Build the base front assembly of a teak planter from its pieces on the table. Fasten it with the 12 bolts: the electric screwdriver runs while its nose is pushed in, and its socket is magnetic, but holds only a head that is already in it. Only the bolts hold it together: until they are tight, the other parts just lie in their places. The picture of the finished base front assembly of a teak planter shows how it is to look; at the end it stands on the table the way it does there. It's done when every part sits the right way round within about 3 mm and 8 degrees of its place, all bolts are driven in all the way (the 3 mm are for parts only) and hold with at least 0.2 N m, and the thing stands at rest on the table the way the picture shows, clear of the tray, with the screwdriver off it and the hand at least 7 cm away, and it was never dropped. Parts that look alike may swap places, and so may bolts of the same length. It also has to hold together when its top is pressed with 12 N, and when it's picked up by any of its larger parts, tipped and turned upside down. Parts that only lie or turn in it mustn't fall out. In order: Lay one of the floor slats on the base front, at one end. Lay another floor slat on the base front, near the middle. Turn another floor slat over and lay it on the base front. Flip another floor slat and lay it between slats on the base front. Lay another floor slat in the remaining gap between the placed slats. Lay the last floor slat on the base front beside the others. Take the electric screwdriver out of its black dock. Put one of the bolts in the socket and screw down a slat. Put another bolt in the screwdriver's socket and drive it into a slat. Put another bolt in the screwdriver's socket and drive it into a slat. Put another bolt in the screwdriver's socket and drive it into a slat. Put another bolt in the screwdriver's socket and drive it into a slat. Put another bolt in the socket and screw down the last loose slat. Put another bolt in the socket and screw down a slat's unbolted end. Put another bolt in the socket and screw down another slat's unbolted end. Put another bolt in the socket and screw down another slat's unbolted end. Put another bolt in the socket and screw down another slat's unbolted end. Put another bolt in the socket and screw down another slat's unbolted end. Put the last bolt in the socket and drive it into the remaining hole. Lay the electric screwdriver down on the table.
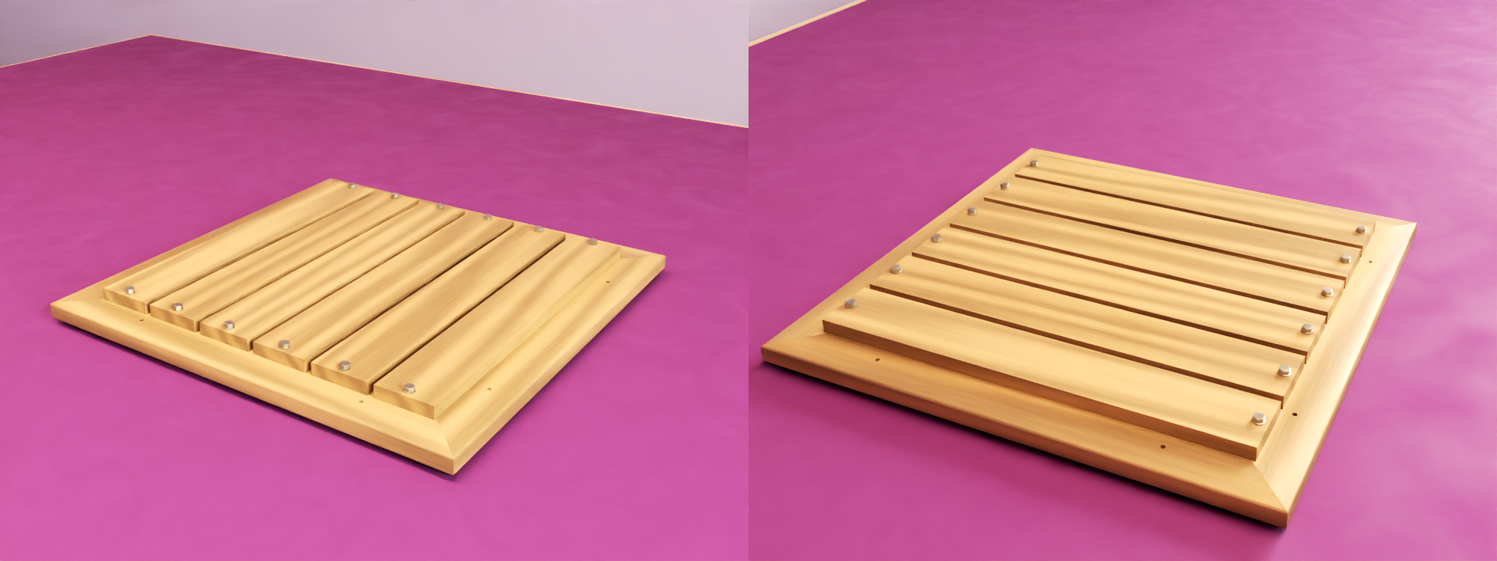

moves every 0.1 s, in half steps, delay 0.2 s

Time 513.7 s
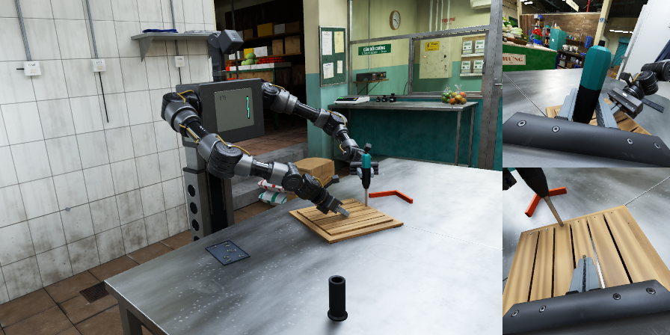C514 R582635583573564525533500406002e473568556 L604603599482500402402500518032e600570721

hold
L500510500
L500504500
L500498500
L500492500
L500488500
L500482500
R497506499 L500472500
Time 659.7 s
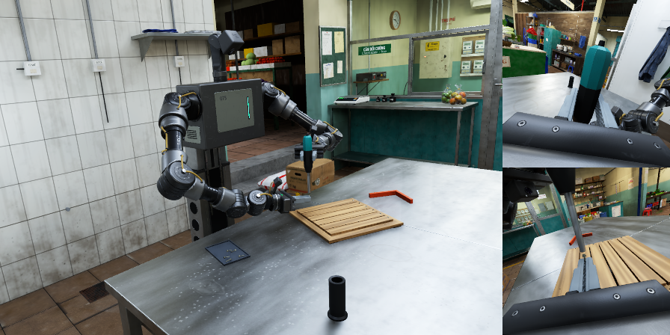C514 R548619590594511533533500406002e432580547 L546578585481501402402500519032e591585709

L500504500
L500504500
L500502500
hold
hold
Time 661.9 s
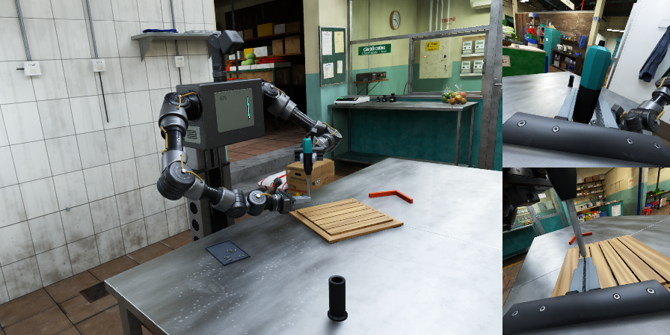C514 R547620590594511533533500406002e432580547 L546581585481501402402500519032e590586709

L498512501
hold
hold
L498500501
L498498501
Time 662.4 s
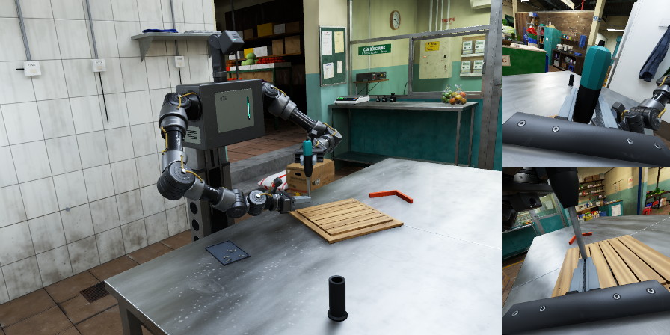C514 R548620590594511532533500405002e432580547 L546583585482501402402500518032e590586709

L500496500
L500496500
hold
L498498501
hold
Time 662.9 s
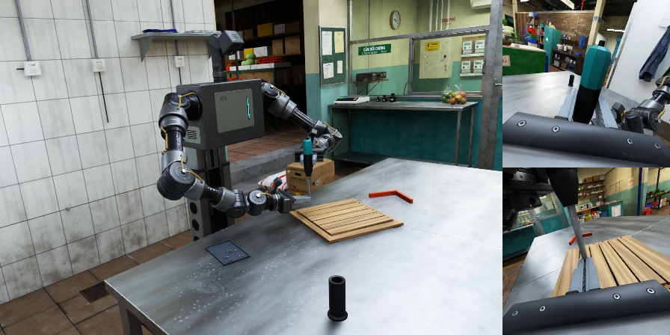C514 R548619590594511533533500406002e432580547 L546582585481501402402500519032e590586709

R498500501499500498500
hold
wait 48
R501498502500500500514
R501500502500500500508
hold
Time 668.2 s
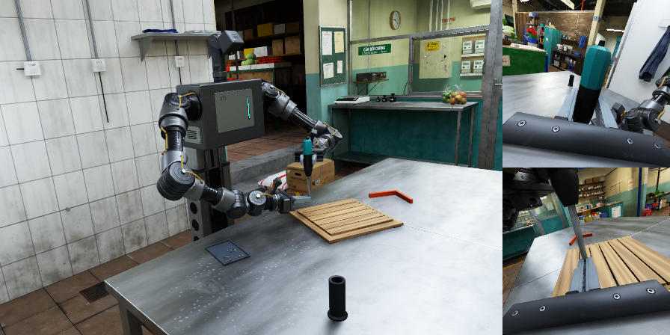C514 R547619590594510533533500406002e431580547 L546582585481501402402500519032e590586709

hold
hold
R489498497 L500496500
R474496491 L500492500
R457496482504502505500 L498488501
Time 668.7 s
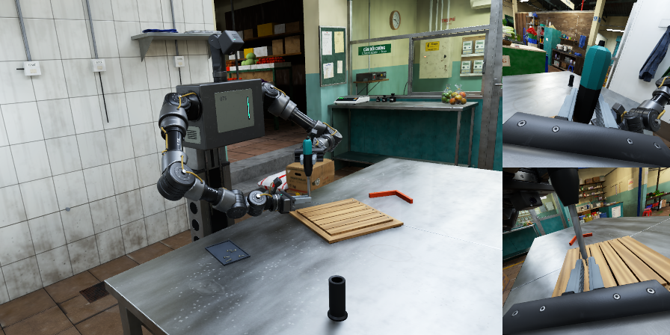C514 R547619590594510533533500406010e431580547 L546582585481501402402500519032e590586709

R444496473511504509500e450472482 L498486501
R442498468520508519500 L499488498
R451502465530510530500 L501490496
R460506464539514538500 L502494493
R461508462542516541500 L503496489
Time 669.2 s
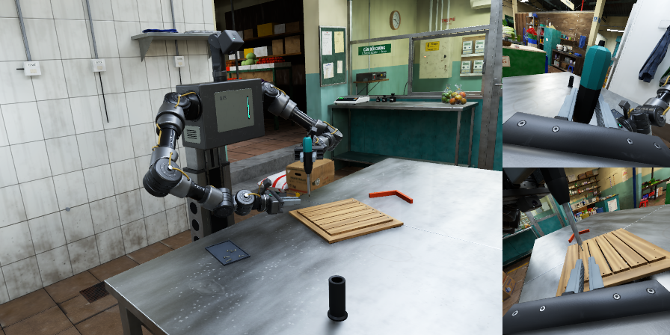C514 R535619584594518530527517405010e419574542 L546579585481501402402500519032e591585708

R459508462543518543500 L504500484
R457508461543520543500 L505502482
R456508459543522543500 L506504479
R456506459542524541500 L507504475
R456506459540528542500e481450485 L510508470
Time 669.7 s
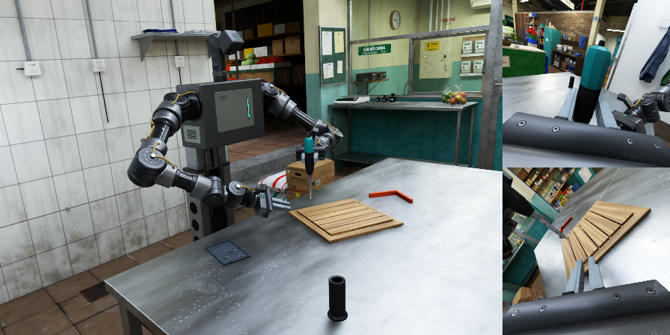C514 R524621574587542526498556417010e410562538 L547580580481501402402500519032e591584705

R456506459538530543500 L509508468
R456506459536532541500 L508510466
R454506460535536539500 L510510465
R455506462533538540500 L510510465
R454506460533540540500 L510510465
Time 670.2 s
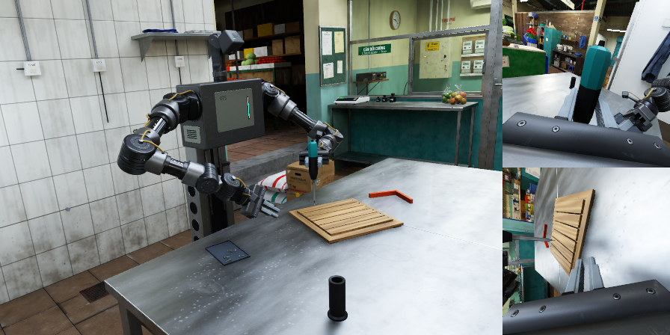C514 R513623563575563522455572447010e405551535 L550583572481501402402500519032e589585698

R456506459531542539500 L510510464
R456506459528544537500 L510510464
R456504459524546539500 L510510464
R454504460522548537500e510468493 L510510465
R454504460521550535500 L510510465
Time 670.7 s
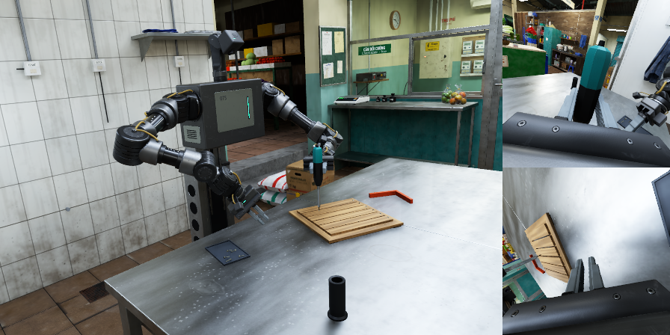C514 R501625552557580516420559489010e404544534 L552586562481501402402500519032e587585690

R452506458519550534500 L510510465
R452504458517552535500 L510510465
R452504458514554533500 L510508465
R454504460510554532500 L510508470
R455504462508554531500 L510510472
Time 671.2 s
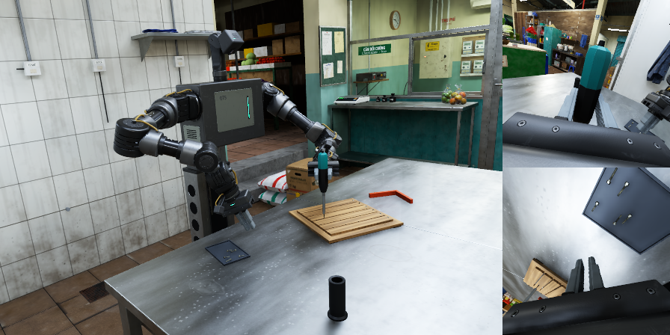C514 R488626542537593509412531537010e406538532 L555589553481501402402500519032e584584683

R456502459506556532500 L507512477
R455502462503558530500e527484494 L507512481
R457502461503556529500 L503512489e494502487
R458502465502550527500 L502514493
R466508471500542521500 L501512497
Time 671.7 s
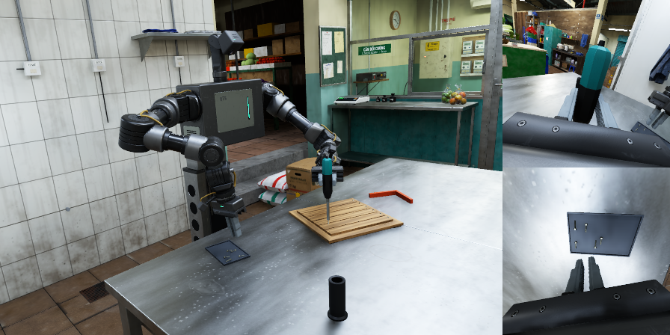C514 R477627531513599501436507577010e411535531 L557592547481501402402500519032e581585678

R473524479499532517500 L498518501
R484534488499520511500 L498512501
R492540496 L500508500
R498530501 L500504500
R501514502
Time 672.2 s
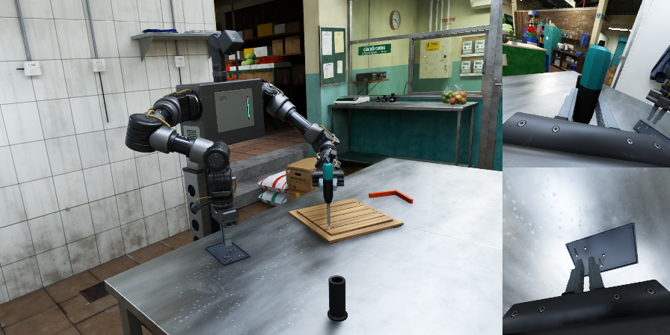C514 R471633526501600500457500590010e416537531 L557596547481501402402500519032e580585677

hold
R501500502500500500500
hold
hold
R498498501
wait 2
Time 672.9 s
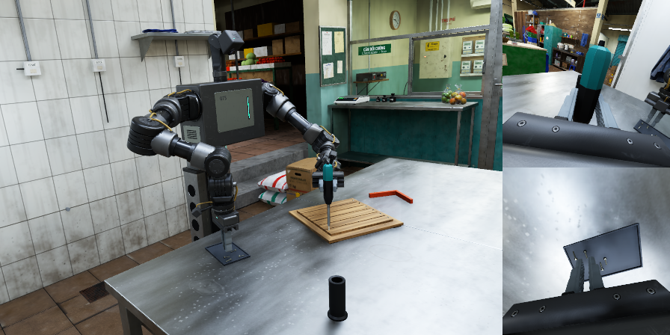C514 R471635526501600500457500590010e417538531 L557596546481501402402500519032e580586677

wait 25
L501500502
L501502502
L500504500
L500504500
hold
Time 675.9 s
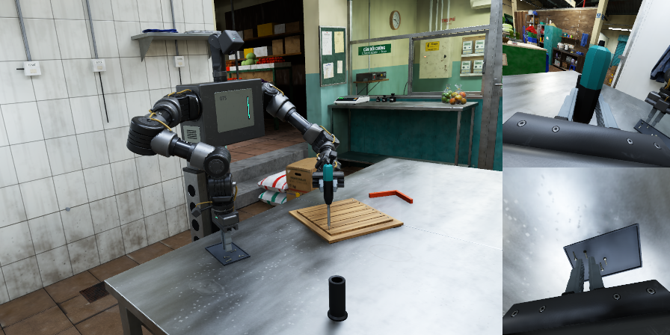C514 R471635526501600500457500590010e417538531 L557597547481501402402500519032e579586677

L499502503
L499504503
L501504502
L500502500
L500500500
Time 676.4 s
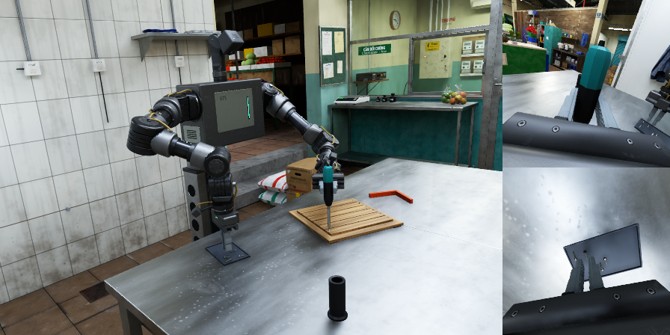C514 R471635526501600500457500590010e417538531 L557598547481501402402500519032e579586677

hold
hold
hold
hold
hold
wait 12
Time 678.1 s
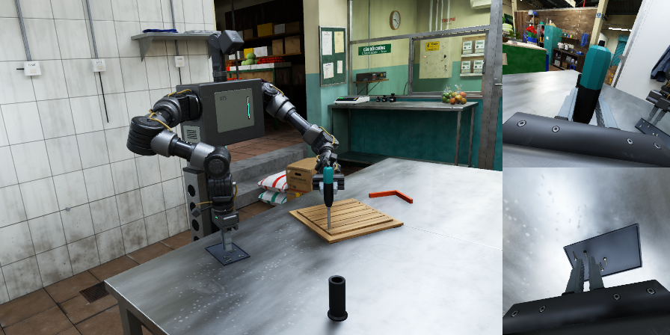C514 R471635526501600500457500590010e417538531 L557599546481501402402500519032e579586677

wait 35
L501500502
L501508502
L501516502
L498516501
L499514503
L501516502
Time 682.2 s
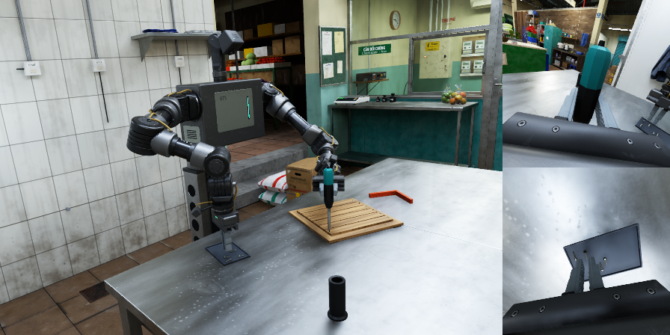C514 R471635527501600500457500590010e417538531 L557600547481500402402500519032e578587677

hold
hold
L500510500
hold
hold
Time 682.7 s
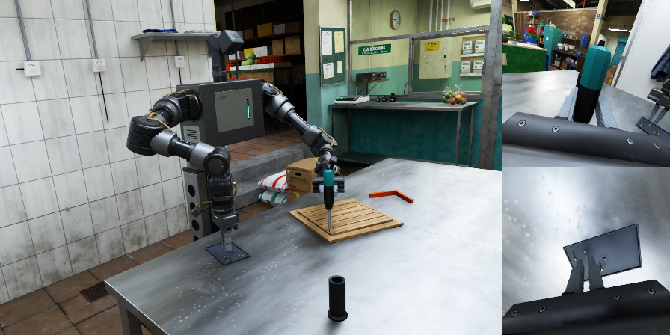C514 R471635527501600500457500590010e417538531 L557601547481500402402500519032e578588677

R502502499
R502512499500498500500 L500512500
R503524501500494500500
R501528502
R500526500500496500500 L500512500
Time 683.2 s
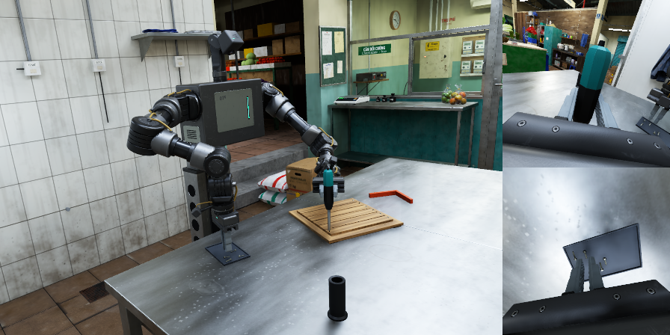C514 R471636527501600500456501590010e417540531 L557601547481500402402500519032e577588677

R500522500
R502516499
R502510499
hold
L500512500
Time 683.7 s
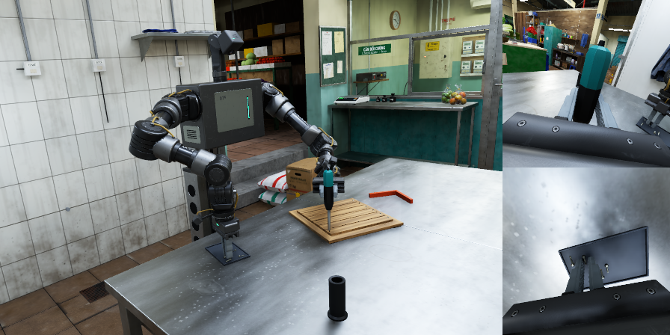C514 R471642527501600500453501588010e418542532 L557601547481500402402500519032e577588677

R499502498500500500497
hold
L500512500
hold
R501502497500500500497
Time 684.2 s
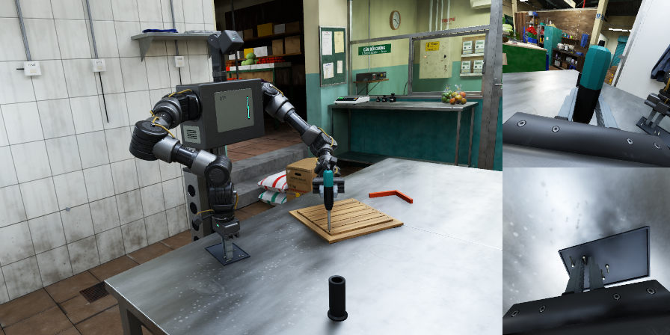C514 R471642527501600500453501588004e418543532 L557602547481500402402500519032e577588677

L500512500
R502502499
hold
L500512500
R502502499500500500505
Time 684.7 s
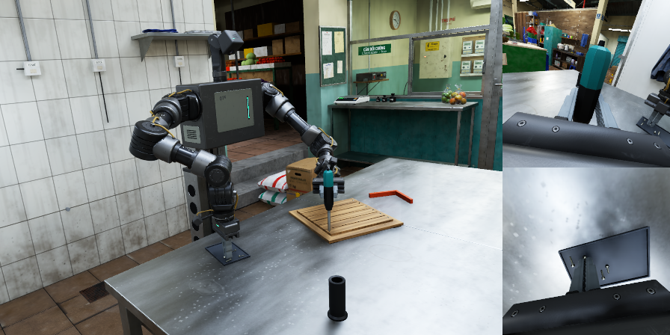C514 R471642527501600500453501588002e418543532 L557602547481500402402500519032e577588677

hold
hold
L500512500
hold
hold
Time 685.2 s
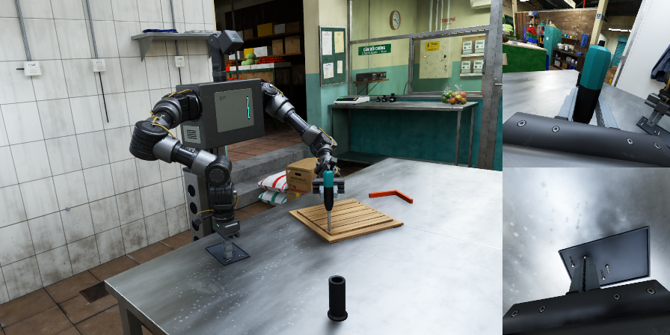C514 R471642527501600500453501588002e418543532 L557602547481500402402500519032e577588677

L500512500
hold
hold
R500500500
R500486500 L500512500
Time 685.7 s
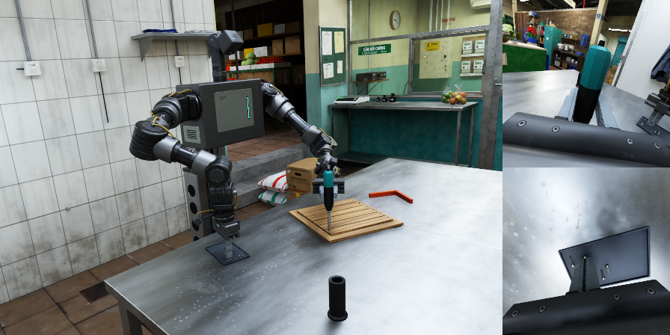C514 R471642527501600500453501588002e418543532 L557602547481500402402500519032e577588677

R502468499
R505454503498494501500
R513450507496488499500
R524466518489476499500
R537486526485466498500 L500512500
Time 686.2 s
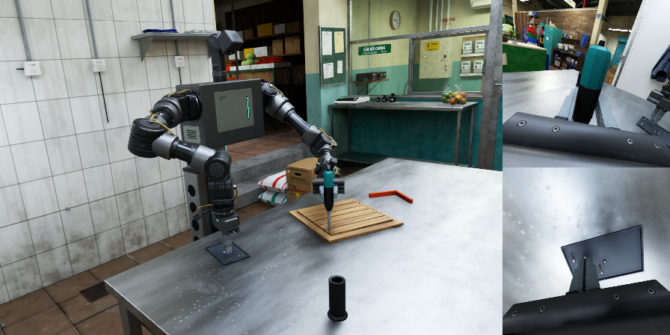C514 R472635528501600498451502587002e417538531 L557602547481500402402500519032e577588677

R547500536478454496500
R555502542475448495500e544500501
R560502546473442494500 Le498502501
R562500546471440494500 L498512501
R562500546471442494500
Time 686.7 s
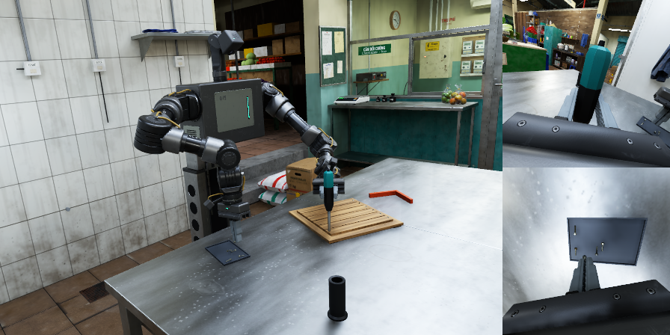C514 R482632536508598483424517562002e427538531 L557602547481500402402500519032e577588677

R565498547471442494500e559508507 L500512500
R563500550473442494500
R563498550473440494500
R563500550474442496500
R563498550471442494500
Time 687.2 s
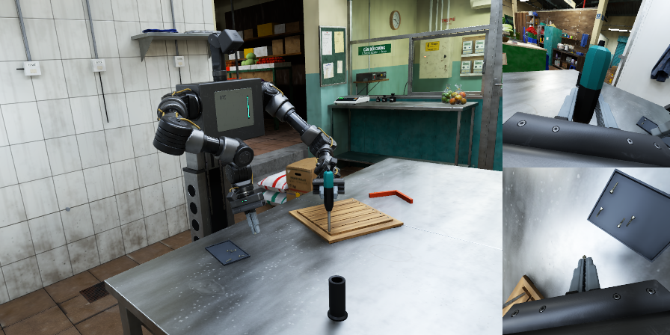C514 R497632547524592468406530516002e438541533 L557602547481500402402500519032e577588677

R564498551471442494500e537522512 L500512500
R565498553473442494500
R565498553473442494500
R563498554473440494500 L500512500
R563496554473440494500e497516503
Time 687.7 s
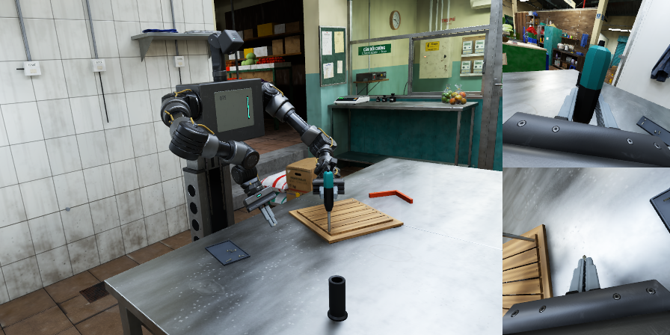C514 R515631562548580465416530454002e449548537 L557603547481500402402500519032e577588677

R563494556473440494500
R563494556473440494500
R561496556473440494500
R558496553475444493500e514518510
R552496547477448493500
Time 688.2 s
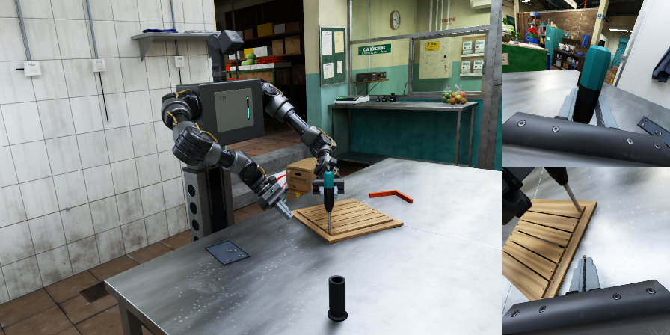C514 R530630576567570477453516413002e452551538 L557603547482499402402500518032e577588677

R541502538481458493500
R532512528488470495500e513516509
R517526516493482498500e499534509 L500514500
R508536506e484548509
R502534499 L498512501
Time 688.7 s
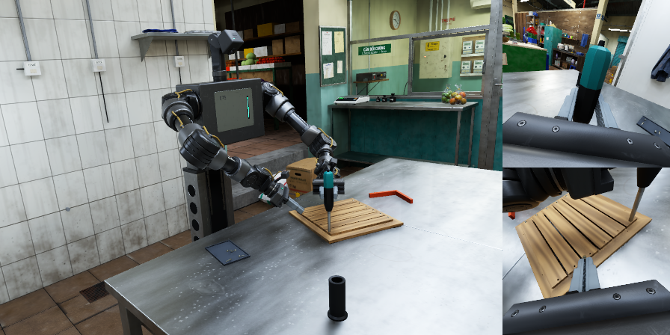C514 R541631586576564491488501401002e455556541 L557603547481500402402500519032e577589677

R501524497
R502514499 L500512500
hold
R500506500
hold
